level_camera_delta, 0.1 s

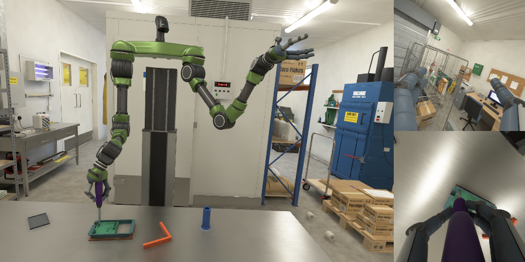R -440 514 949, 4 100 -2, 75 -2 66, 18, tips 0 -18 144, 12 18 146, -12 16 146. L 435 -225 909, 79 -23 -57, -61 -25 -75, 118, tips 0 68 145, 12 -67 146, -12 -67 147. Base. Camera 1433, 1 17 99, 100 -6 0

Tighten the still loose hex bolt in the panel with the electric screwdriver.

R504504499503500503485t500528486i500476489m500475488 L500500499500500500499t500500500i500501500m500501500 B500500500
